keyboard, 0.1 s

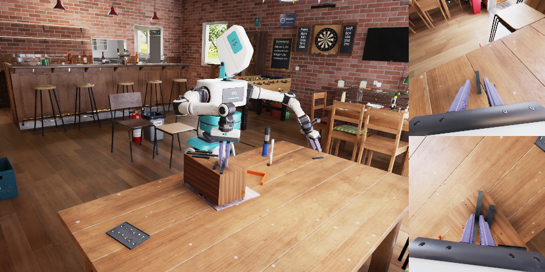R 108 507 1213, 0 100 0, -98 0 20, 13. L 793 624 1813, 53 82 21, 37 0 -93, 40. Base. Camera 1457, 1 30 96, 100 -4 0

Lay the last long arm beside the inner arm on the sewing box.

R> z15
